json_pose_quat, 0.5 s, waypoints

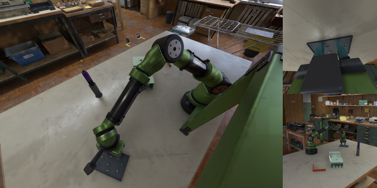R 142 518 19, -10 20 -97, -89 -45 -1, 44. Camera 31 449 536, 41 -41 -81, -71 -71 0
{"arm": {"position": [0.142, 0.518, 0.019], "rotation": [0.061, -0.846, 0.521, 0.094], "gripper": 0.044}}

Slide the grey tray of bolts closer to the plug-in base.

{"arm": {"position": [0.153, 0.496, 0.016], "rotation": [0.056, -0.846, 0.523, 0.090]}}
